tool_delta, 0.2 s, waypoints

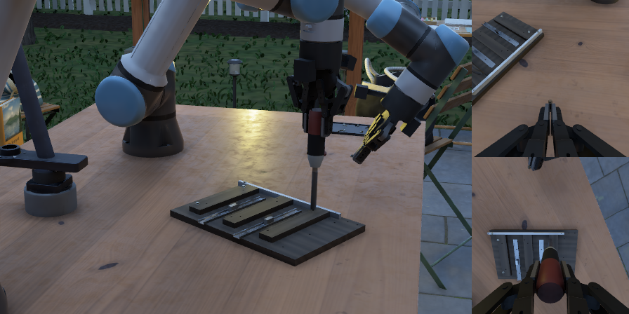R 150 366 1328, -1 100 0, 72 0 -69, 31. L 265 476 1491, -56 83 5, 12 2 99, 2. Camera 1324, 0 31 95, 100 0 0

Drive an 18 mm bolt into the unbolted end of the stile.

R500500505500500500479 L498409501501508498498
